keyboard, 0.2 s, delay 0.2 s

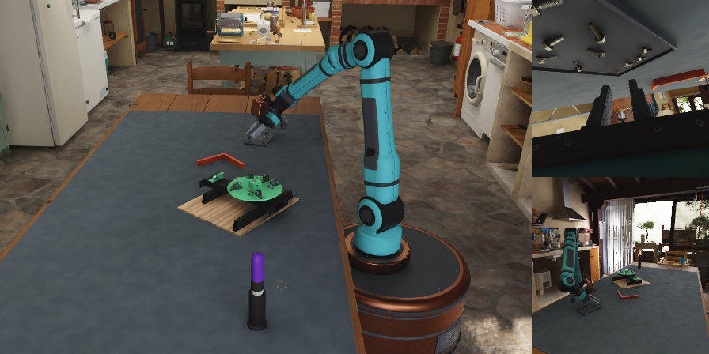R -51 810 2133, -66 61 -44, 55 -1 -84, 26. Base. Camera 846, 0 43 90, 100 -1 0

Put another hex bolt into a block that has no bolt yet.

> a1 f5 s1 x13
